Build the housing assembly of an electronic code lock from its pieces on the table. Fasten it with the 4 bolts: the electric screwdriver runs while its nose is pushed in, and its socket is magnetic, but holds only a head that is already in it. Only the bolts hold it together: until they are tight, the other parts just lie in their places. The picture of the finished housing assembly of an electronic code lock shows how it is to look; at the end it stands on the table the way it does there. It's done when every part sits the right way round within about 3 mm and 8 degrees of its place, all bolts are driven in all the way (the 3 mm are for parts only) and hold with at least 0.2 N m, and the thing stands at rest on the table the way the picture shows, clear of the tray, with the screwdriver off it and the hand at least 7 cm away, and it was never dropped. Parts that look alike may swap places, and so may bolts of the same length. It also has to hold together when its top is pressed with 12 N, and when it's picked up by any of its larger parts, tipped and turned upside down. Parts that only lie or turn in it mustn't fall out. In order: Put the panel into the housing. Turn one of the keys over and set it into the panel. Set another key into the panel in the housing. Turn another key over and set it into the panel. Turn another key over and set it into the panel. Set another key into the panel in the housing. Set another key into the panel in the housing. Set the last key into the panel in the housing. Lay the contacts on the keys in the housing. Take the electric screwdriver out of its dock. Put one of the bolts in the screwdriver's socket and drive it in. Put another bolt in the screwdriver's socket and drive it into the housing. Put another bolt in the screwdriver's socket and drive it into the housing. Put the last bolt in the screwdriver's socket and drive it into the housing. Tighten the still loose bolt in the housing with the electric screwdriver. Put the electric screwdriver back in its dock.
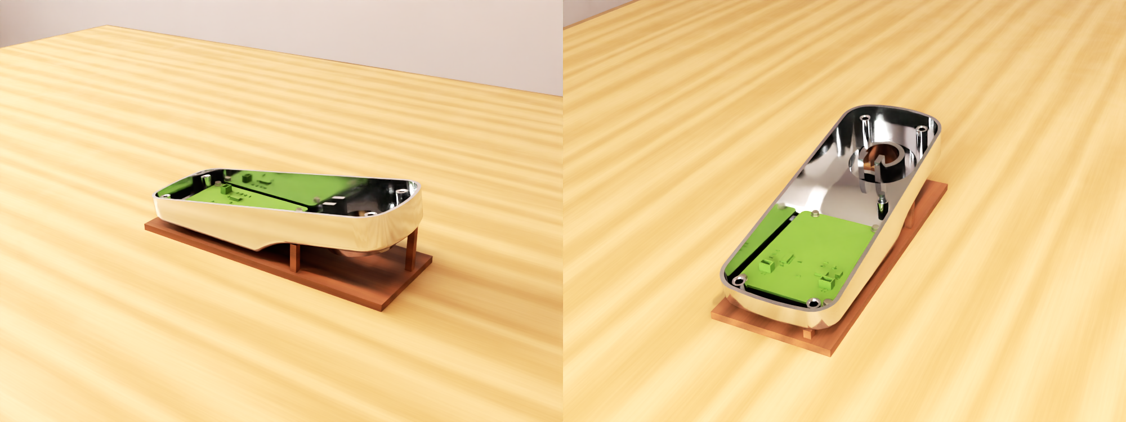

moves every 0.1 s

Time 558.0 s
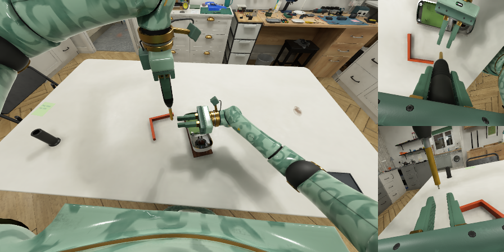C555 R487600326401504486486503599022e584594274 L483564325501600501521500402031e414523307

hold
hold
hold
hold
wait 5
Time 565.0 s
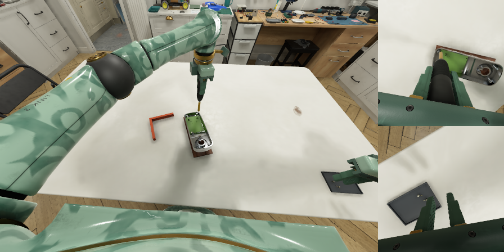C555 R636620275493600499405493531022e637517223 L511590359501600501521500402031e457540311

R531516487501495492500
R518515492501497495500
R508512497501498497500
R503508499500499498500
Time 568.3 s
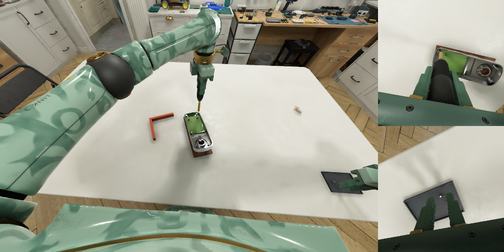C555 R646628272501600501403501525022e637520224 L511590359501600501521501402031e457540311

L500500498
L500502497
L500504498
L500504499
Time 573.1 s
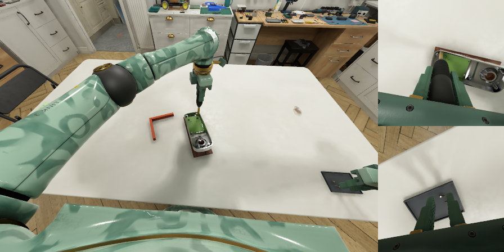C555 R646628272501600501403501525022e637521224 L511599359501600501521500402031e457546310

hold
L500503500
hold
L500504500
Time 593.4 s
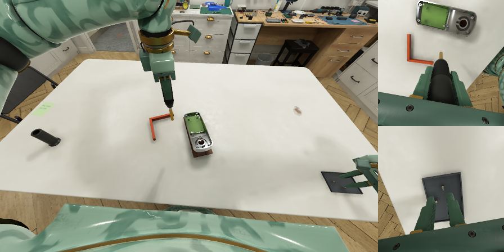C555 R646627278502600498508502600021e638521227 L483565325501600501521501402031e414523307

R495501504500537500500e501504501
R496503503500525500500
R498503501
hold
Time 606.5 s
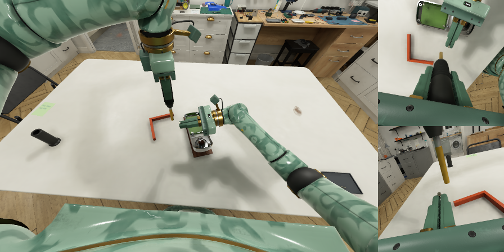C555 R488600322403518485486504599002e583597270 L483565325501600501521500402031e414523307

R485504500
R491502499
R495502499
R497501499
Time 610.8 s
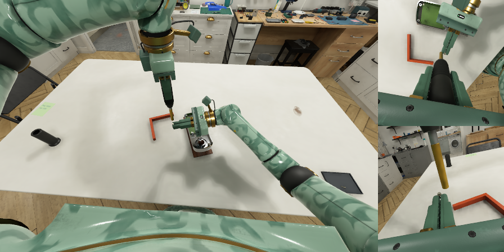C555 R483601322403519486487503599002e580597271 L483565325501600501521500402031e414523307

R499498506
R499497507
R499497506
R500497504
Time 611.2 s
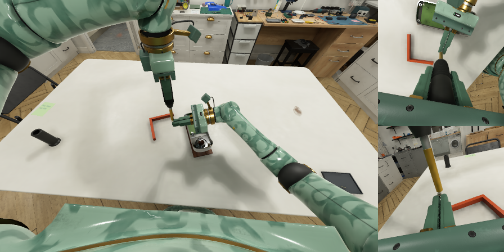C555 R482600325403519486486503599002e579596273 L483565325501600501521500402031e414523307

R501497502
R501496500
R500496499
R500496499
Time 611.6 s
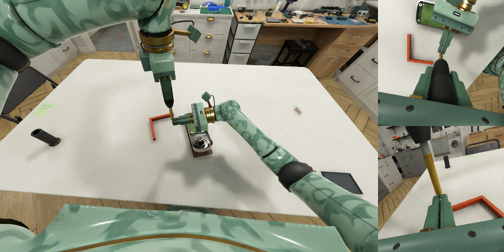C555 R482599325403519486487503599002e579596274 L483565325501600501521500402031e414523307

R500496499
R500495500500500501500
R500494500500500502500
R500494500500500504500
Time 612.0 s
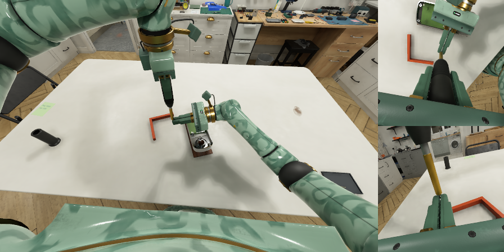C555 R482598325403518486486503599002e579596274 L483564325502600501521501402031e414522307

R500494499500500505500
R500495499500500505500
R500496500499500506500
R500496500499500506500
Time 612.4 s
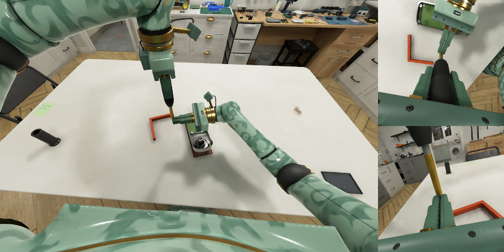C555 R482597325402511486486503599002e578597272 L483564325502600501521501402031e414522307

R499497499500500506500
R499498499500500506500
R500498499499500506500
hold
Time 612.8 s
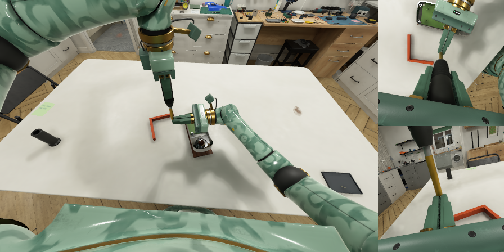C555 R482597325401504486486503599002e576599271 L483564325502600501521501402031e414522307

hold
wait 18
R500499499
R499500499
R499501500
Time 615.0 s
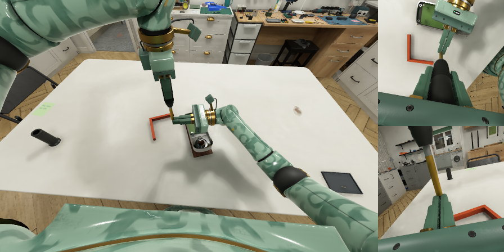C555 R482597325401504486486503599002e575599271 L483564325502600501521500402031e414522307

hold
R500500500
R500500499500500501520
hold
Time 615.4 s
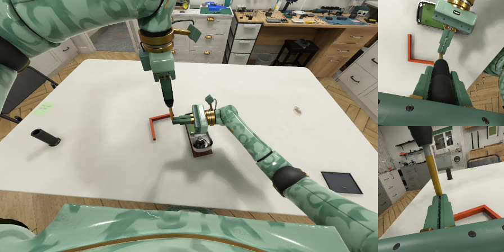C555 R482597325401503486486502599011e575599271 L483564325501600501521501402031e414523307

hold
hold
hold
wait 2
R502500499
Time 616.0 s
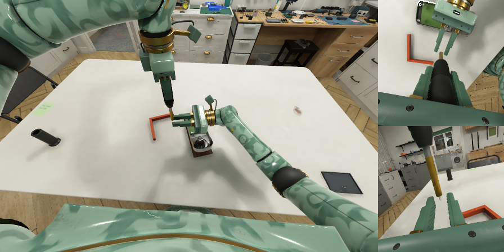C555 R482598325401503486486502599022e575599270 L483565325501600501521500402031e414523307

R505501499
R510503500
R512503500
R511503501
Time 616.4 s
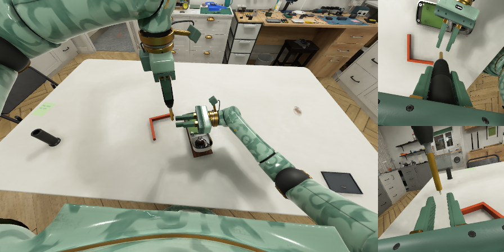C555 R486599325401503486486503599022e577599270 L483565325501600501521500402031e414523307

R508502501
R505501501
hold
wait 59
L500499500
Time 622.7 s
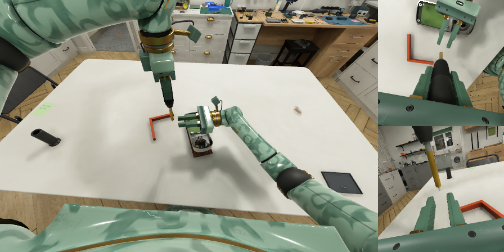C555 R488599326401503486486502599022e578599270 L483565325501600501521500402031e414523307

R506500496502500499500 L501500503
R515500493504500497500 L504502508
R530501488509499495500 L509506519
R541503484513499493500e532498482 L513511531
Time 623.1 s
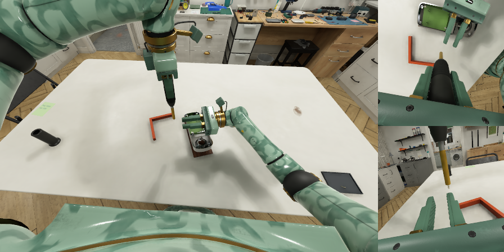C555 R494600323401508486486496599022e584599267 L485566330501600500521500402031e417524308

R549504482516498491500 L516517540
R552504482518497490500 L518521544
R553504482520496490500 L518526542e534528507
R552506480521494489500 L517531538
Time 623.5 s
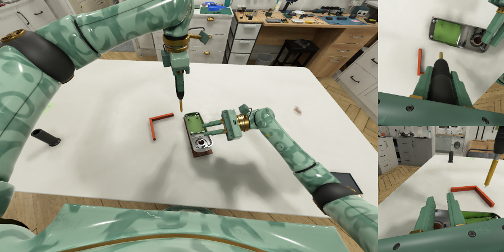C555 R515602316404524488481473595022e600595258 L492575347501600500521500402031e429533312

R552506480522493488500 L512533527
R552506481523492487500e531483478 L507530516
R552505481523490487500 L503521506
R551505482523488486500 L500514502
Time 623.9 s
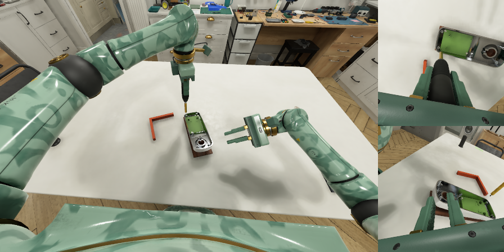C555 R537605309411544489466449579022e614588249 L495588355501600500521500402031e437542312

R553505482523487486500 L500508500
R554506481522486485500e524477477 L500505499
R554506481522484485500 L501501499500501500500
R553506482521483485500
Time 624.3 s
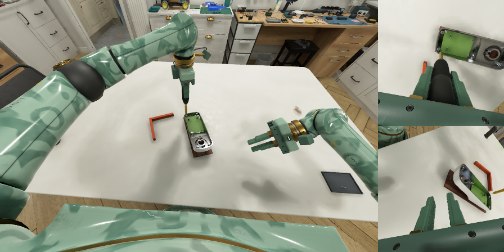C555 R559607302424564492441437551022e625578239 L495591355501600501520500402031e437544312

R554505482520482484500
R555505482519481484500e515475477
R555506481518479484500
R555508481516479484500e508484476
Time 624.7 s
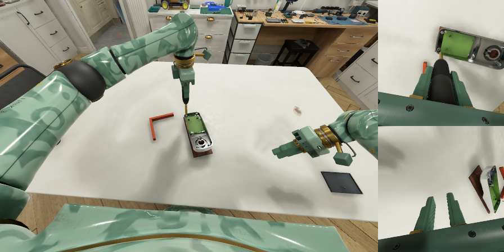C555 R582610295441581495420442515022e632568229 L495591355501600501520500402031e437544312

R555508482515478484500
R555507482513478484500e500496478
R555506483512478484500
R555506483510478484500
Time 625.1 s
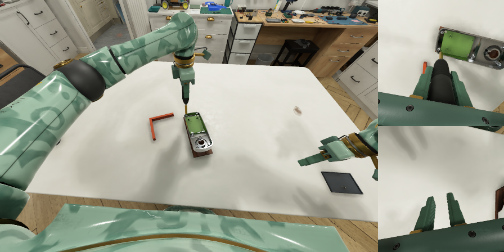C555 R605613288461592498410462478022e632566220 L495591355501600501520500402031e437544312

R555507482508478485500e492511482
R555509480507479485500
R555510480506480486500
R555511480504481486500
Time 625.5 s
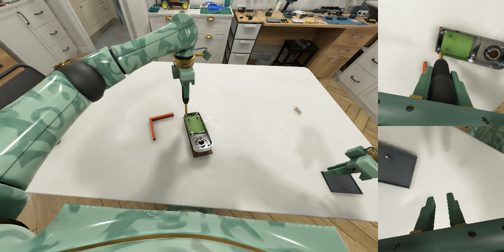C555 R628616281480598500416484448022e628572212 L495591355501600501520500402031e437544312

R552513482503482487500e485523494
R548516483502484489500
R538517486501487491500
R526516490501491493500
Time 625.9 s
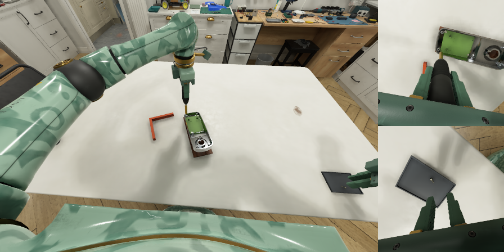C555 R648622275495600501429497430022e622580210 L495590355501600501520500402031e437544312

R514514495501495495500
R506511497500497497500e490513504
R502508499
R500506499
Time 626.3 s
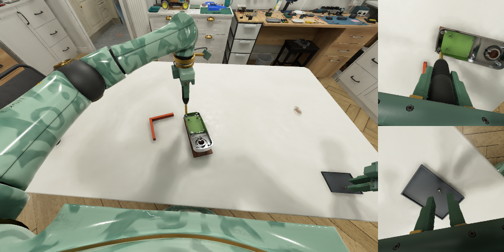C555 R651627274499600502433501426022e618585212 L495591355501600501520500402031e437544312

hold
hold
hold
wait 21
L500501499
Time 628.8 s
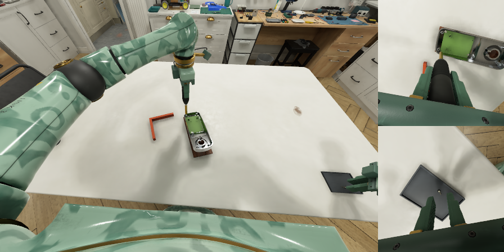C555 R651628274499600502433501426022e618586212 L495591355501600501520500402031e437544312

L500503498
L499504499
L499504500
L499504500
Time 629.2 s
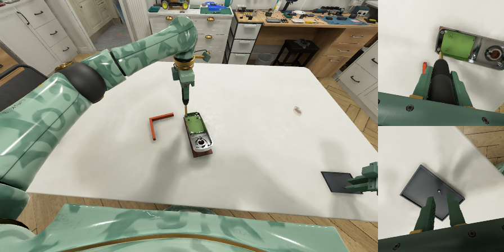C555 R651628274499600502433501426022e618586212 L495593355501600501520500402031e437545312

L500504499
L500504499
L500504499
L500504499
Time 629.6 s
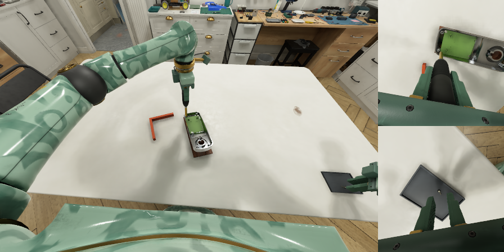C555 R651628274499600502433501426022e618586212 L495595355501600501520500402031e437547312

L500503499
L500503499
L500502499
L500501500
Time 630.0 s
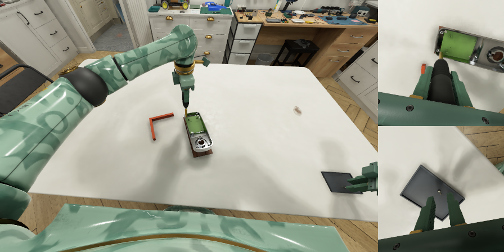C555 R651628274499600502433501426022e618586212 L495597355501600501520500402031e437548311

L500500500
hold
L499500499
hold
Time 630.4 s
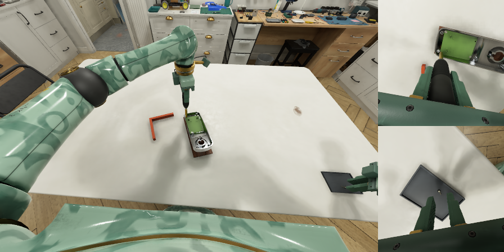C555 R651628274499600502433501426022e618586212 L495597355501600501520500402031e437548311

L499500499
L500499499
L500500499
hold
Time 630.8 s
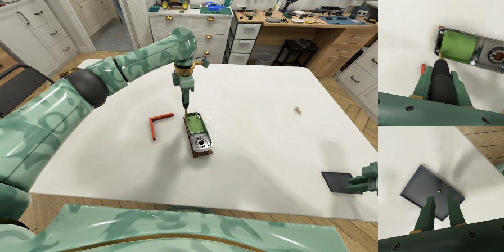C555 R651628274499600502433501426022e618586212 L495598355501600501520500402031e436549311

L500500500
hold
L500500499
hold
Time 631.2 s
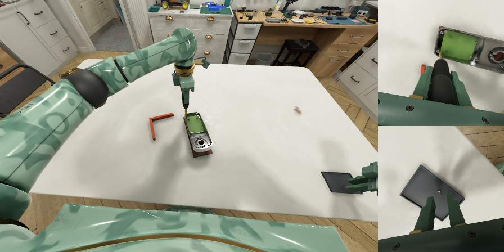C555 R651628274499600502433501426022e618586212 L495598355501600501520500402031e437549311

hold
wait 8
L500500500
L500503500
L500504500
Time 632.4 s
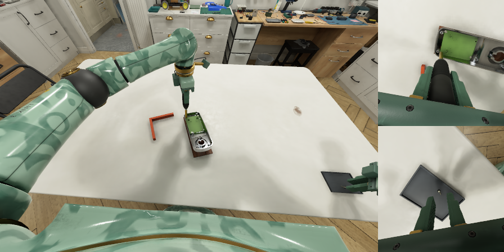C555 R651628274499600502433501426022e618586212 L495598355501600501520500402031e437549311

L499505500
hold
L500504500
hold
